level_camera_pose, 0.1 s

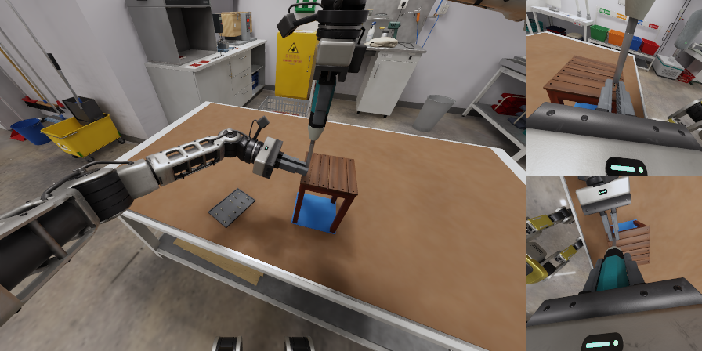R 113 156 341, 0 100 -1, 28 1 96, 34. L 105 306 342, 94 18 -29, -29 0 -96, 9. Base. Head 0 44. Camera 531, 0 70 72, 100 0 0
R528539335500600499528501596034 L526576335594518471471500404009 B500500500 E500500

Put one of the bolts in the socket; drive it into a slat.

R528539335500600499528501596001 L526576335594517471470500404016
